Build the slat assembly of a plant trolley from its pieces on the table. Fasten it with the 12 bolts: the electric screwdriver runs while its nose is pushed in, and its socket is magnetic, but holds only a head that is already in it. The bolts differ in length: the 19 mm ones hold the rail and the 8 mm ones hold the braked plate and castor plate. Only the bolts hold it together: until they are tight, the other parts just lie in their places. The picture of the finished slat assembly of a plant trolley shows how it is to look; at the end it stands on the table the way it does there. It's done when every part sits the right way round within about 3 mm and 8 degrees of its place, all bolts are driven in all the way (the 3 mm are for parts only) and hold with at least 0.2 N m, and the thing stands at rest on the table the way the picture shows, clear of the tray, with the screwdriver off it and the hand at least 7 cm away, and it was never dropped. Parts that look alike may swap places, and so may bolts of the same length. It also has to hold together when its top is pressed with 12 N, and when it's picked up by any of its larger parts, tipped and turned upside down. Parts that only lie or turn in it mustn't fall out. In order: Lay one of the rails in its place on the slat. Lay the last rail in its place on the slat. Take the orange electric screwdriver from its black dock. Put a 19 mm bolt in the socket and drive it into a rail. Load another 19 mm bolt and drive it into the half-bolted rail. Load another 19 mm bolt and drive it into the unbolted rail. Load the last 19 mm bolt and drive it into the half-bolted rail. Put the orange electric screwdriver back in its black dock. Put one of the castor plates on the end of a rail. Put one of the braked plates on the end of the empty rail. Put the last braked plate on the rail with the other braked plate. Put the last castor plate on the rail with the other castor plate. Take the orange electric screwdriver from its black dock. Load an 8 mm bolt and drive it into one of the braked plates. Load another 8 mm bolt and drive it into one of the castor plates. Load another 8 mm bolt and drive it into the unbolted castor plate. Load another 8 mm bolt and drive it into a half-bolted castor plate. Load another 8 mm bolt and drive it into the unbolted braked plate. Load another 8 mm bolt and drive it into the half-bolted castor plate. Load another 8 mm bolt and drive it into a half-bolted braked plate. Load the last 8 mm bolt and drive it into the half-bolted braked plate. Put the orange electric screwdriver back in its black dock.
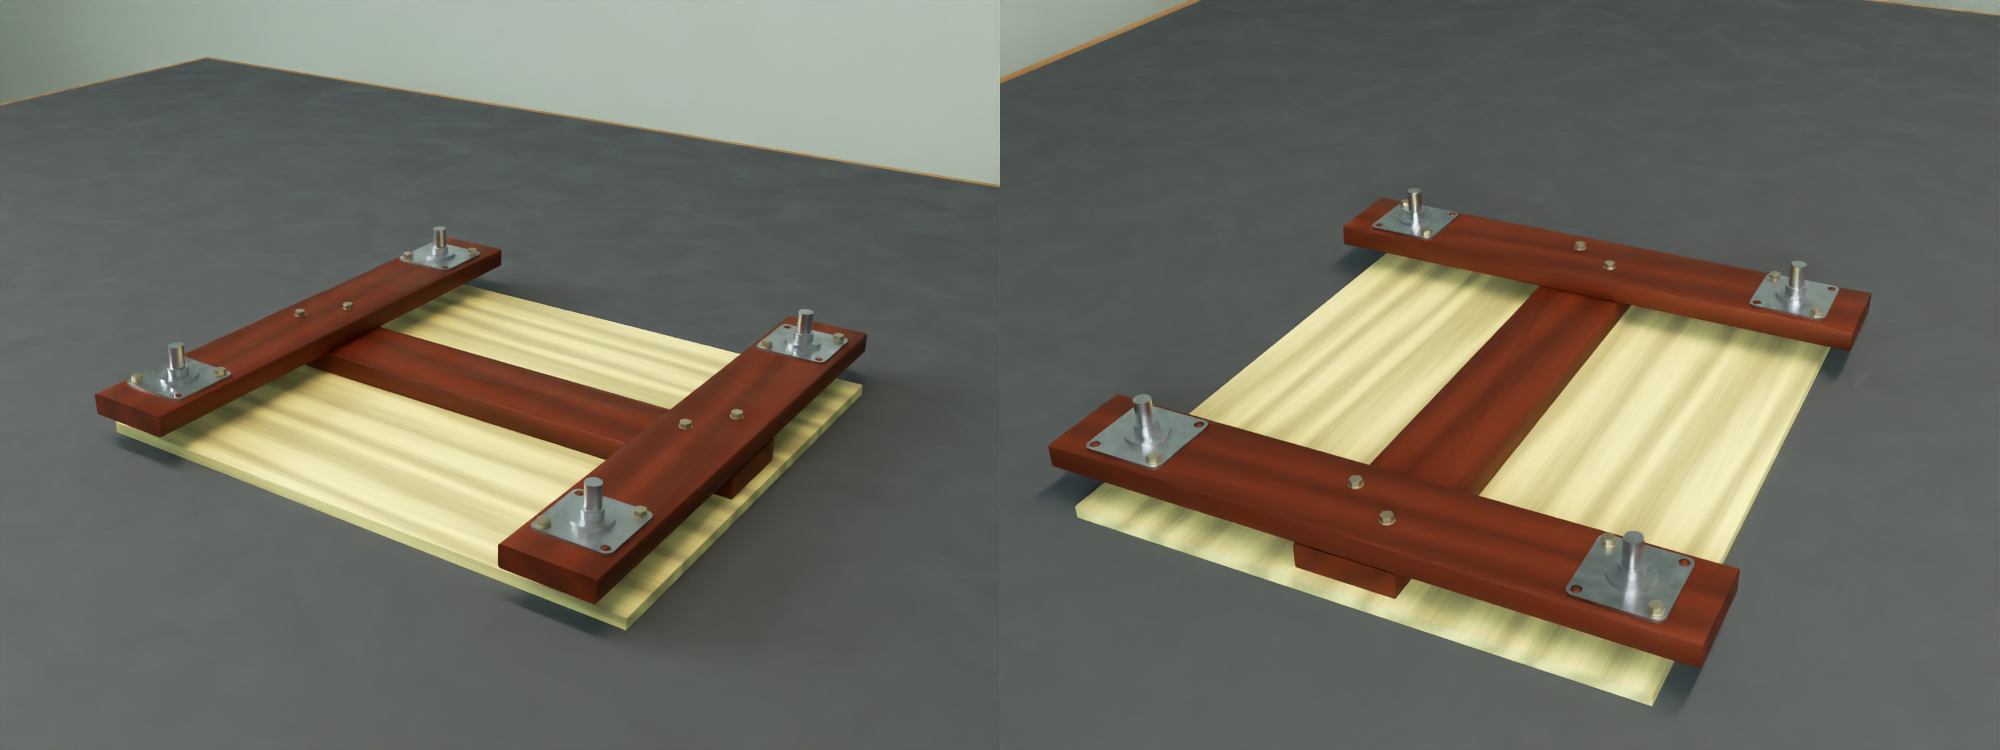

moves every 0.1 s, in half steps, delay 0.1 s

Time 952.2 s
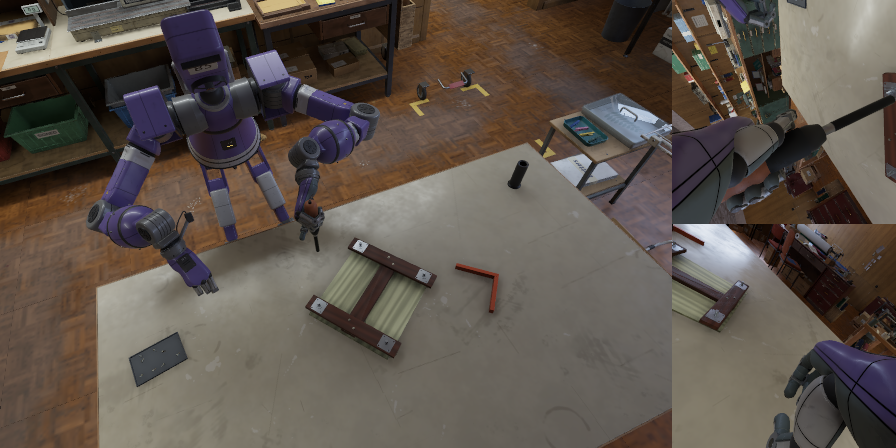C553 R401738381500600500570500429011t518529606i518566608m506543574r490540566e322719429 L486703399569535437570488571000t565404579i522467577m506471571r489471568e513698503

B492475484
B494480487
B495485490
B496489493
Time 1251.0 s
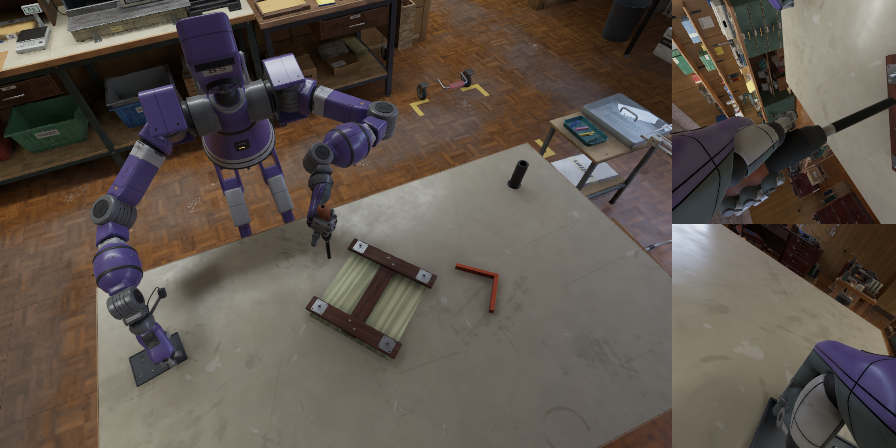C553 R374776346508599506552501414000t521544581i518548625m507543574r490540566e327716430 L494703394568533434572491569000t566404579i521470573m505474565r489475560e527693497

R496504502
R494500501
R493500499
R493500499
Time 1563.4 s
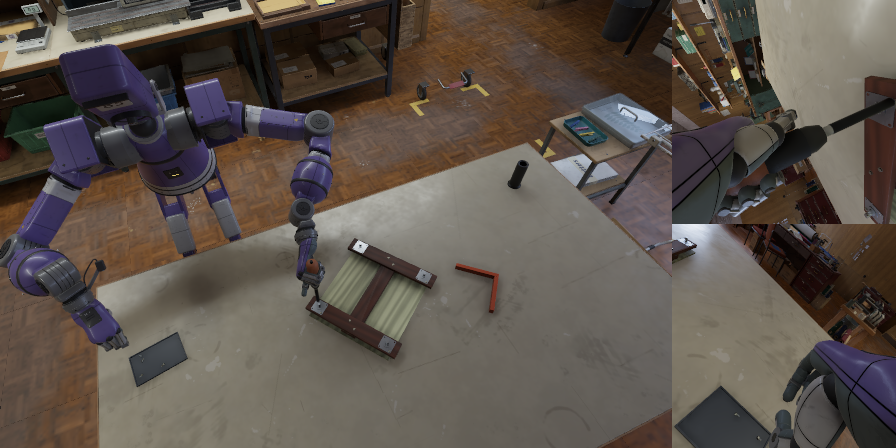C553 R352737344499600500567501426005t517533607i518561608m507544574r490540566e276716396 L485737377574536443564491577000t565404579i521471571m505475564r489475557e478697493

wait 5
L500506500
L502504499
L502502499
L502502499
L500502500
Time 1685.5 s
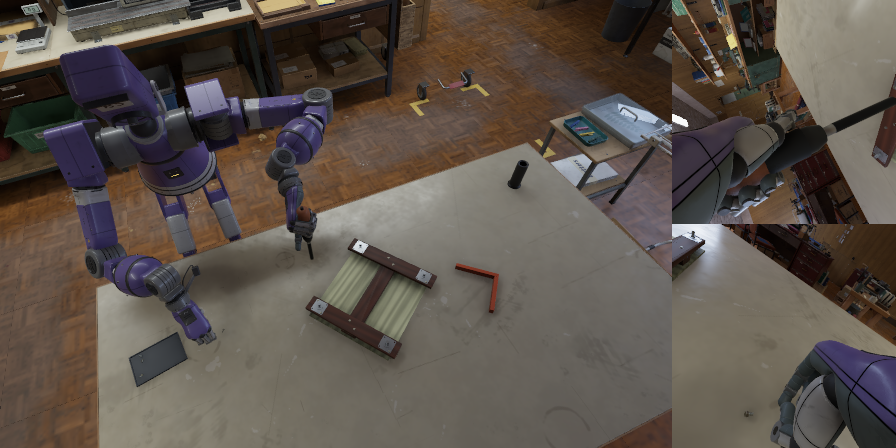C553 R397771360508600506555500417000t519540595i517555622m506543574r490540566e314745409 L483703396584534458547491588000t565404579i521470572m505474564r489475557e478686507

hold
Rt500501495i500496499
Rt500500497i501497499
hold
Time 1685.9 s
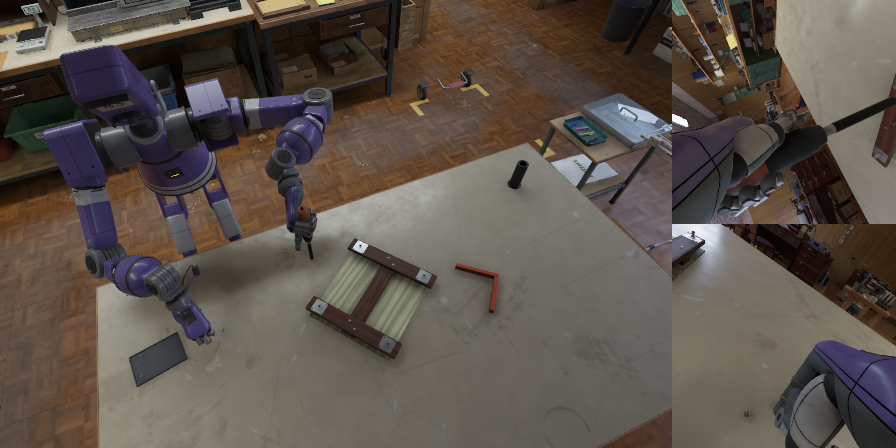C553 R397771360508600506555500417000t521544582i517548624m506543574r490540566e314745409 L483703396584534458547491588000t565404579i521470572m505474564r489475557e478686507

Ri500499500
Ri500499500
Ri499500500
Ri500501500
hold
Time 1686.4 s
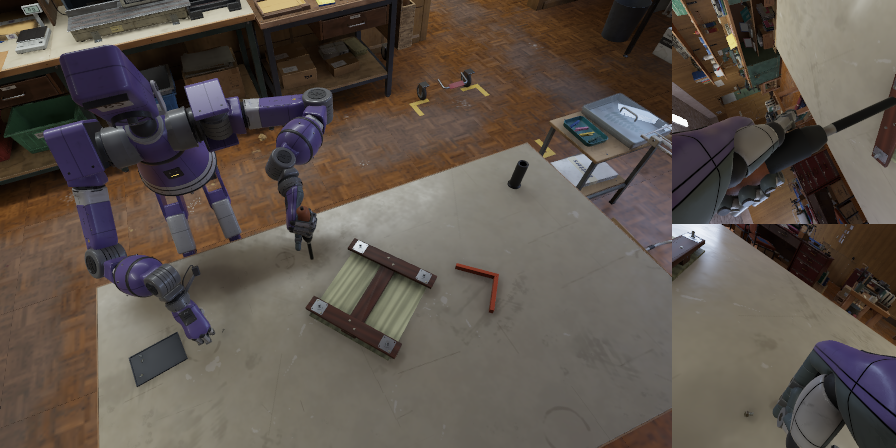C553 R397771360508600506555500417000t521544580i517546624m506543574r490540566e314745409 L483703396584534458547491588000t565404579i521470572m505474564r489475557e478686507

hold
Ri500502501
hold
hold
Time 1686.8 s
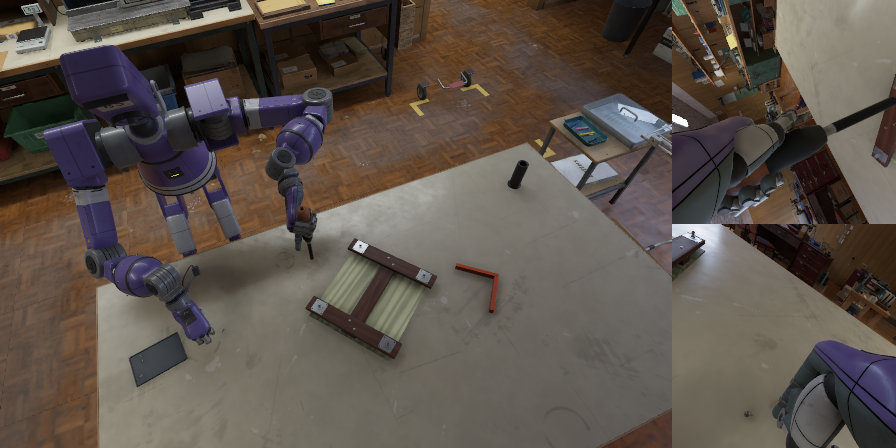C553 R397771360508600506555500417000t521544580i518546624m506543574r490540566e314745409 L483703396584534458547491588000t565404579i521470572m505474564r489475557e478686507

hold
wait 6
R504500503
R513504507
R521506514
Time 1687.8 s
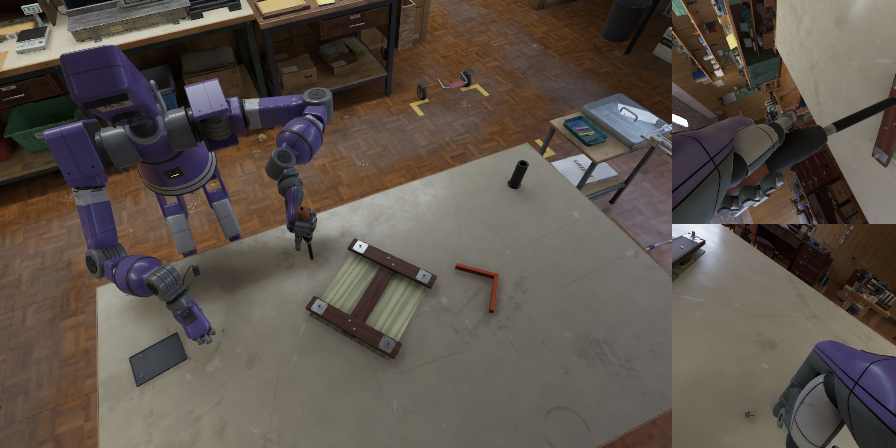C553 R397771360508600506555500417000t521544580i518547624m506543574r490540566e314745409 L483703396584534458547491588000t565404579i521470572m505474564r489475557e478686507

R530510518
R533512519
R525514514
R516514510
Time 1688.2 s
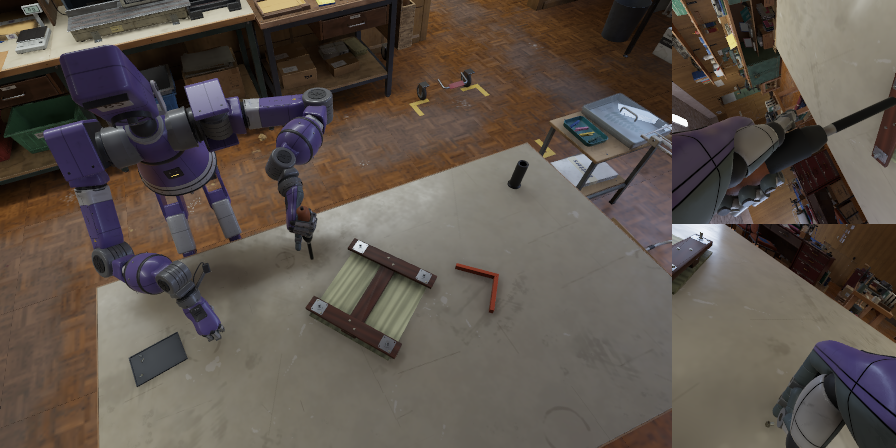C553 R403774364508600506555500417000t521544580i518547624m506543574r490540566e318746410 L483703396584534458547491588000t565404579i521470572m505474564r489475557e478686507

R506514503
R503512501
R498510501
R496506502
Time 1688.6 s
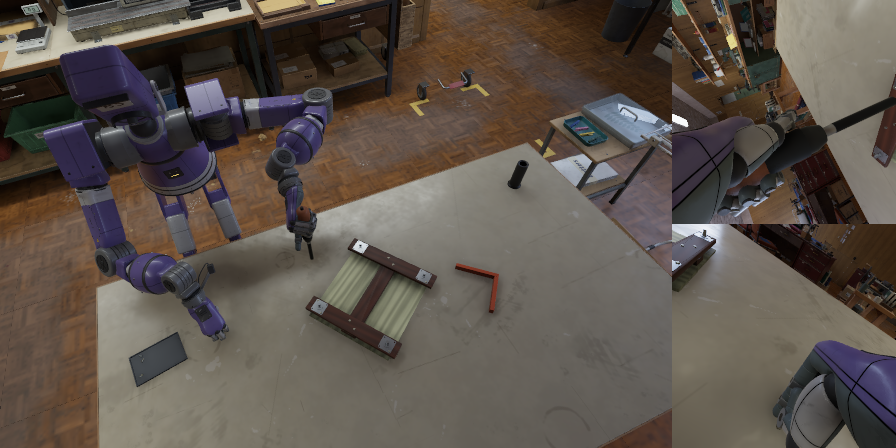C553 R405776365508600506555500417000t521544580i518547624m506543574r490540566e320747411 L483703396584534458547491588000t565404579i521470572m505474564r489475557e478686507

R495502503
R493500504
R491500505
R493500504
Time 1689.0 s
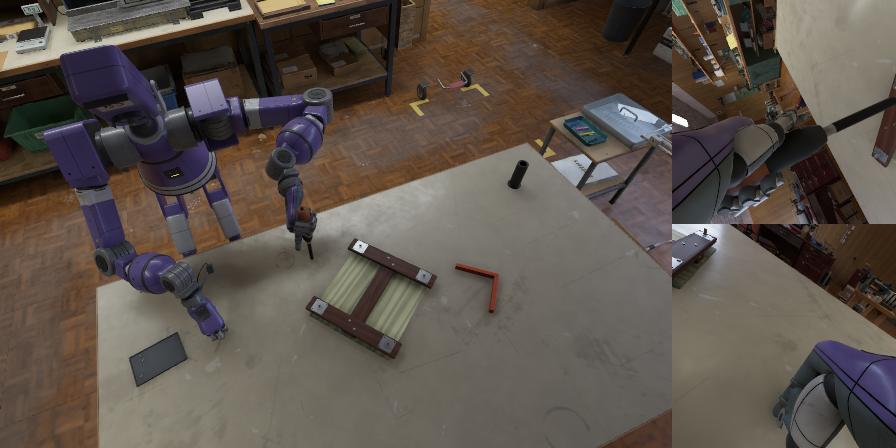C553 R404777365508600505555500417000t521544580i518547624m506543574r490540566e319747412 L483703396584534458547491588000t565404579i521470572m505474564r489475557e478686507

R493500504
R493500504
R493500504
R492500502
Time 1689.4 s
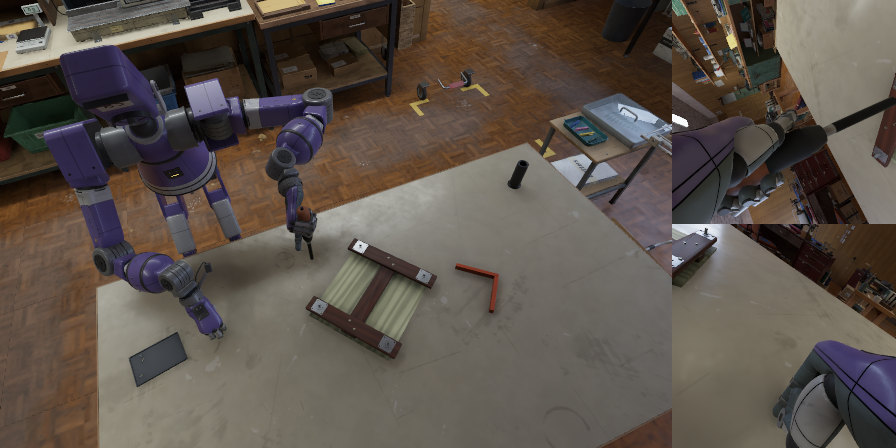C553 R402777366508600505555500417000t521544580i518547624m506543574r490540566e317748413 L483703396584534458547491588000t565404579i521470572m505474564r489475557e478686507

R492500502
R492502502
R491500500
R490500498
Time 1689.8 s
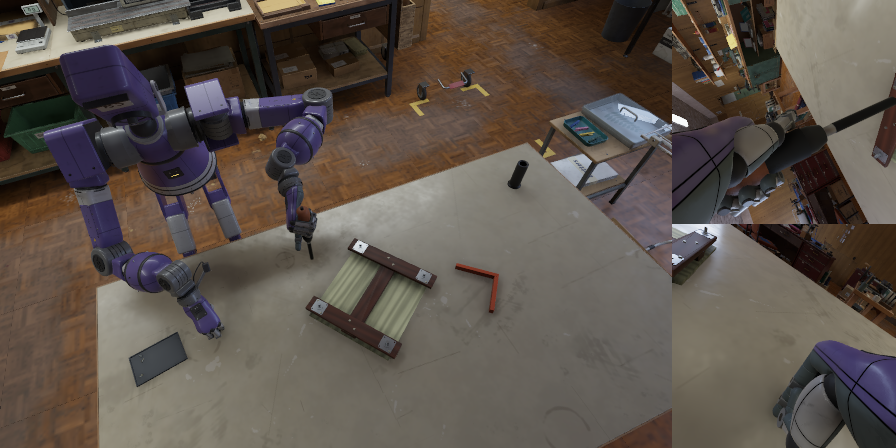C553 R401777366508600505555500417000t521544580i518547624m506543574r490540566e316748413 L483703396584534458547491588000t565404579i521470572m505474564r489475557e478686507

R492500497
R495500498
R494500497
R494500497
